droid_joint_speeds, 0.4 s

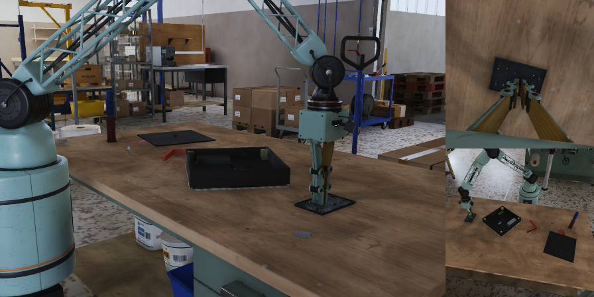R joints 46 47 91 0 42 38, 624 -610 26, 0 0 -100, -99 -11 0, 6. Torso joints 5. Base. Camera -323 -1336 419, 62 75 -22, 77 -64 0

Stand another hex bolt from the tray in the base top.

[-0.02, -0.10, 0.02, 0.00, 0.08, 0.06, 1.00, 0.000, 0.000, 0.000, 0.000]
